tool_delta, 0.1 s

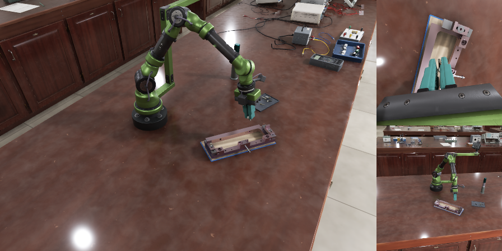R 242 689 907, 20 98 -4, 72 -17 -67, 11. Camera 1572, -1 63 77, 100 2 0

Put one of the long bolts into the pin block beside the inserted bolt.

R455502497503483492489
